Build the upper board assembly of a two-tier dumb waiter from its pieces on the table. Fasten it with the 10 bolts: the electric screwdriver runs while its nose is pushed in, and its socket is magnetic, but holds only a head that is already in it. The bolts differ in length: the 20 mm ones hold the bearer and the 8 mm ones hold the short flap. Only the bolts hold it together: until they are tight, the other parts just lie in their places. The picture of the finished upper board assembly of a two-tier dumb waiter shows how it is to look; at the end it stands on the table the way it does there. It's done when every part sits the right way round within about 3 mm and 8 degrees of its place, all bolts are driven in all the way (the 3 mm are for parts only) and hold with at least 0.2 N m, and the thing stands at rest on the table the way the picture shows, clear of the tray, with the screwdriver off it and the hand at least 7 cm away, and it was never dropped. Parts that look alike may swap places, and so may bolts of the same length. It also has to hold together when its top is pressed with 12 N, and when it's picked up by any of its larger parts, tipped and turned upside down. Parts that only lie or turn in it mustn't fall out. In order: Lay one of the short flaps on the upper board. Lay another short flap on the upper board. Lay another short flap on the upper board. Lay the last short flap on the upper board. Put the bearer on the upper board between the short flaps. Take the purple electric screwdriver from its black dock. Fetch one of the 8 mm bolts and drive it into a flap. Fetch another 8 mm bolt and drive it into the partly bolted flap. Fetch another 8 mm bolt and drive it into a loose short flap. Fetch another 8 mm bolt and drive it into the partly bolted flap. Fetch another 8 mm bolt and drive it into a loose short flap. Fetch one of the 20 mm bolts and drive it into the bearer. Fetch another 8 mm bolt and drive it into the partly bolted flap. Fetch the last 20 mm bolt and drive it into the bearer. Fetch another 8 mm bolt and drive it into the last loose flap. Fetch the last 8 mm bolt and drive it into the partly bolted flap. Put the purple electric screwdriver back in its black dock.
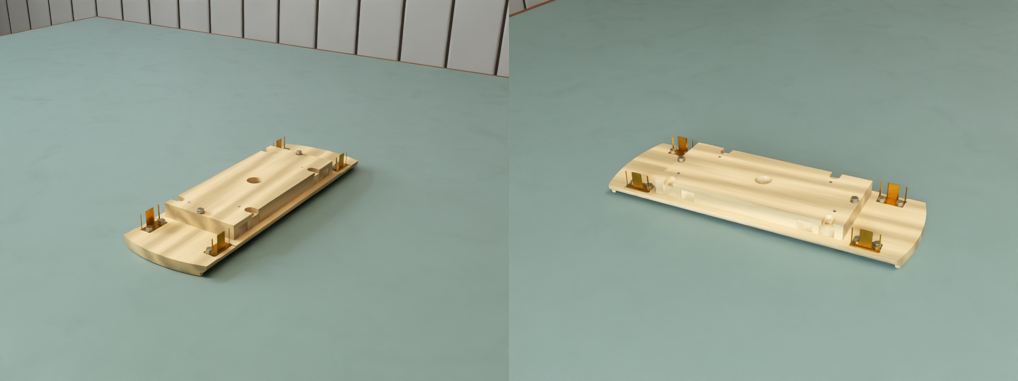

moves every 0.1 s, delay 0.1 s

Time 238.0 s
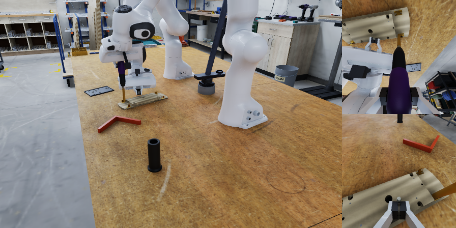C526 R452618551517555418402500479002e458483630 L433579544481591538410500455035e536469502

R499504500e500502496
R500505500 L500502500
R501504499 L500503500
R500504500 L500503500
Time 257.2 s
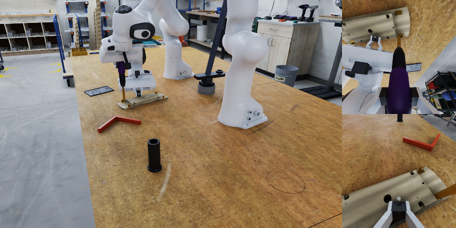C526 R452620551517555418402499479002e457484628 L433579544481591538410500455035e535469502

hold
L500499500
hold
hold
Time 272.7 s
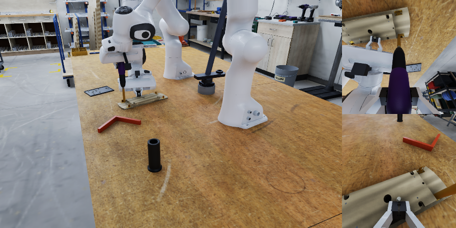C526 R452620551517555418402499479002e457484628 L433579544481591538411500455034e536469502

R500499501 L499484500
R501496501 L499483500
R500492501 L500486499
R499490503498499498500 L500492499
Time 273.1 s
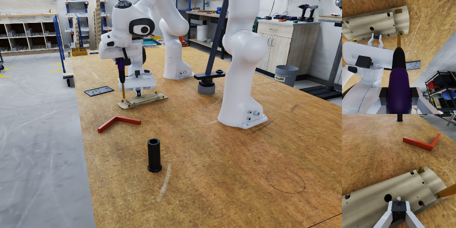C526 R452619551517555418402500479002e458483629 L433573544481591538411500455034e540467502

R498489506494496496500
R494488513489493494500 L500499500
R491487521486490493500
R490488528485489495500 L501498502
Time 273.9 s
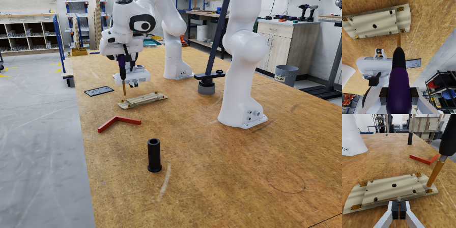C526 R447610566538529412408500460002e451483641 L435569547481591538411500455034e544466504

R498500503 L516480530
R500500500500500501500 L516478532
L515478531
L513482528
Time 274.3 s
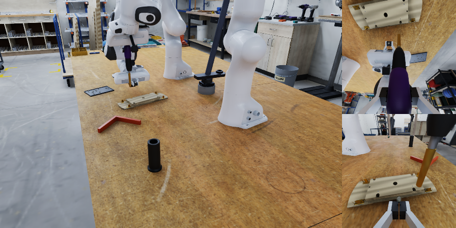C526 R446610567539528412409498459002e450483642 L442560560481591538411500455034e552464506

L510488521
L506496513
L503500507
L500503502
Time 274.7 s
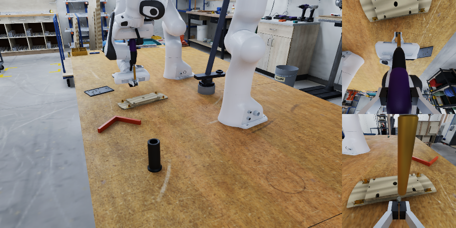C526 R447610567539528412409498459002e450483642 L446557568481591538411500455034e554464507

L499503500
L499502500
hold
R500499500
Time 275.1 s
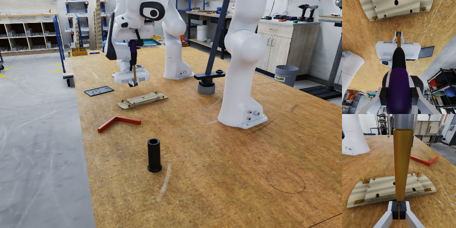C526 R447610567539528412409498459002e451483642 L446558569481591538410500455034e553464507

hold
hold
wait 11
L500500499
L501501499
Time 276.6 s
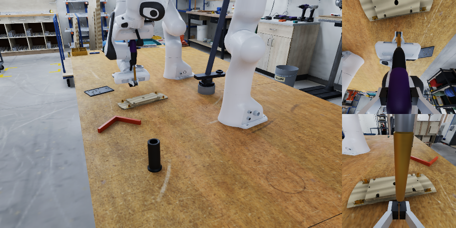C526 R447610567539528412409498459002e451482642 L446558568481591538410500455034e553464507

L502502499
L502503499
L501503499
L501502499
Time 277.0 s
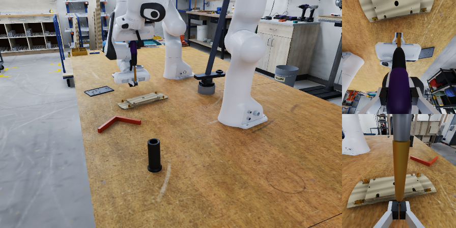C526 R447610567539528412409498459002e451482642 L446559568481591538410500455034e553464507

L501501499
L500501500
L500501500
R500500500 L500501500
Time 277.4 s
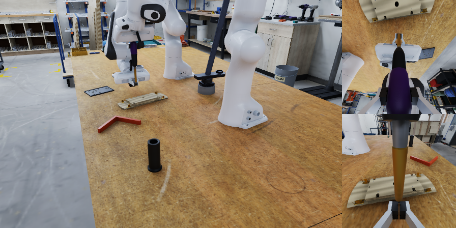C526 R447610567539528412409498459002e451482642 L446560568481591538410500455034e552464507

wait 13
L500501501
L499503501
L499505502
L499506501
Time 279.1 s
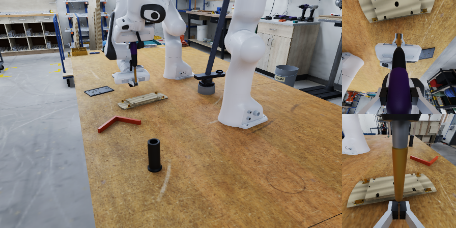C526 R447610567538528412409498459002e450483642 L446561568481591537411500455034e551465507

L499506501501500501500
hold
hold
hold
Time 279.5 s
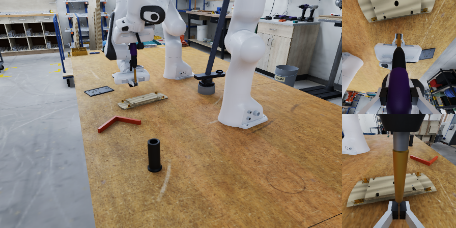C526 R446610567538529412409498460002e450483642 L446562568481591538411500455034e551465507

L500503501
L500502501
L500501500
L501499500
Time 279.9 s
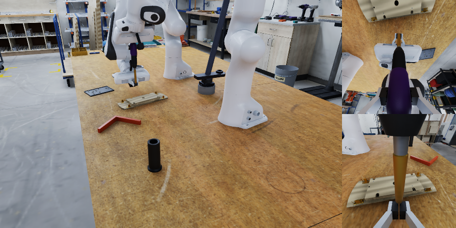C526 R447610567538528412409498460002e450483642 L446562568481591538411500455034e551465507

L501498500
L501498500
hold
hold
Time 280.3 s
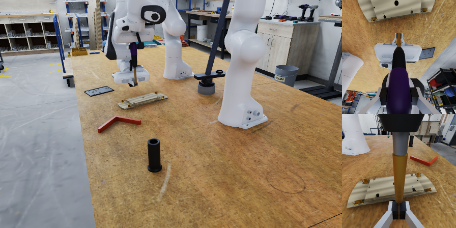C526 R447610567539528412409498459001e451482642 L446561568480590538411499455034e552465507

hold
L500499500
hold
hold
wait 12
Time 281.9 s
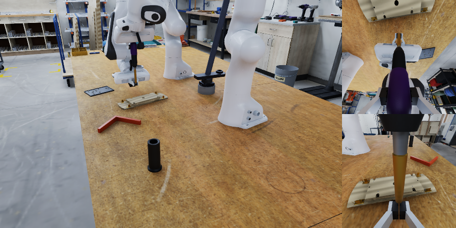C526 R447610567539528412409498459001e451482642 L446561568480590538411499455034e552465507

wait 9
R500501500500500500514
R500501500500500500513
hold
hold
hold
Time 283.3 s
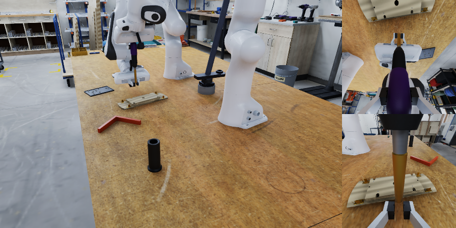C526 R447610567539528412409498459014e450483642 L446561568480590538411500455034e552465507

hold
L500499500
hold
R500499501
R498499503 L499498500
R496499507
R495500511 L499498499
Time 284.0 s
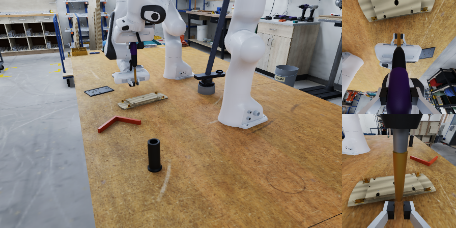C526 R446610569539528412409498459014e451482642 L446561568480590538411500455034e552465507

R493500515 L499499496
R488499517502500501500 L496501489
R482499518506500502500 L491505480
R476501517512499505500 L485511471
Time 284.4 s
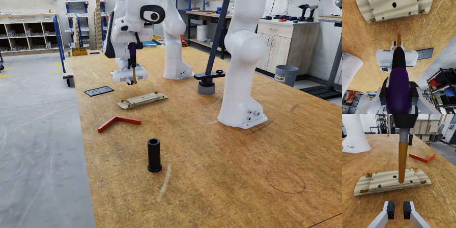C526 R441609576538532413409499459014e452480645 L444562564480590538410499455034e551465507

R468503517519499509503 L481515465
R459503517525499512500 L480519462
R453504517530499514500 L480519462
R448507518533499516496 L483516468
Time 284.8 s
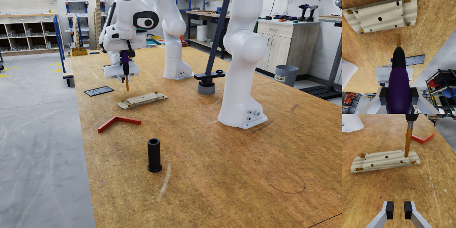C526 R424611584532565431409499458017e459476645 L435570548481590538410500456034e542466503

R445510518534499517500 L487511476
R445511518533500517500 L492507486
R448512516532500517500 L495504492
R452513513529499516500 L498501497
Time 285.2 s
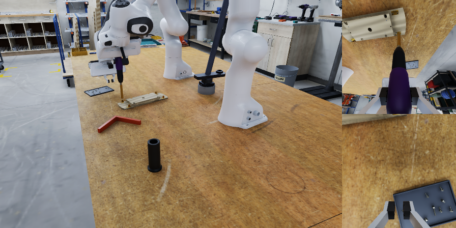C526 R401616592515595471410500456013e459478638 L431573541481590538410500455034e538468501

R459513509525499513500
R470512507519500510500
R480511505512500508500
R490509503506499505500
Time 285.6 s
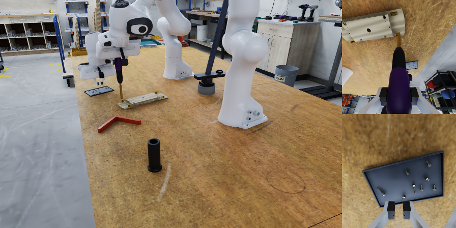C526 R387620596501600499410501456013e458484627 L431574541481590538411500455034e538468501

R497506500
hold
R501501500500500500500
hold
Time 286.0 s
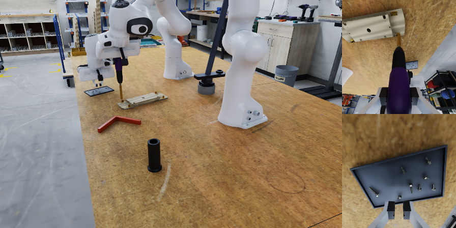C526 R387622596500600500411500455013e457486626 L431574541480590538411500455034e538468501

hold
hold
hold
hold
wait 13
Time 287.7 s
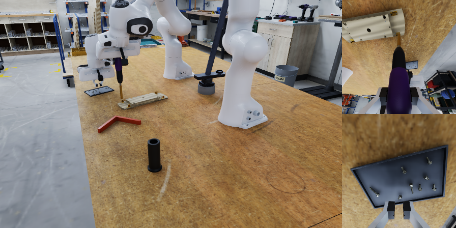C526 R387622596500600500411500455013e457486626 L431574541480590538411500455034e538468501

hold
hold
hold
hold
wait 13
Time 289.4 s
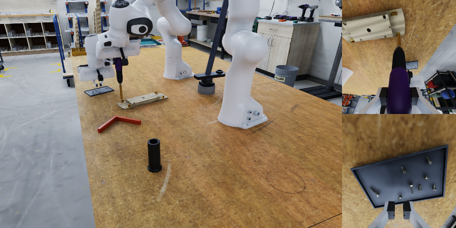C526 R387622596500600500411500455013e457486626 L431574541480590538411500455034e538468501

hold
hold
hold
hold
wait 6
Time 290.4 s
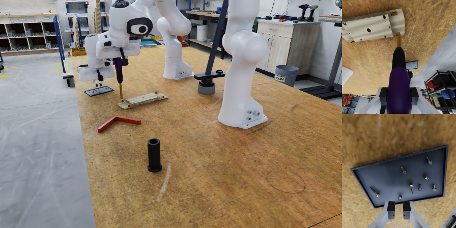C526 R387622596500600500411500455013e457486626 L431574541480590538411500455034e538468501

hold
R500501500 L500500500
R500504500500499500500 L499502501
R500506500500498500500 L499504502
R499508500500497500500 L499505503
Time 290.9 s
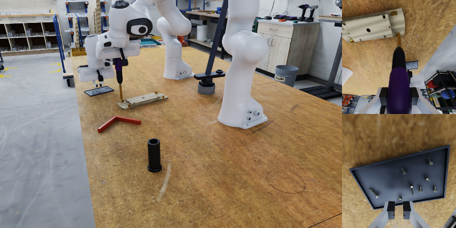C526 R387623596500600500411500454013e456486625 L431575541481590538411500455034e537468501

R499507499 L499505502
R500506500 L500504501
R500504500 L500502501
R499504500 L500501501
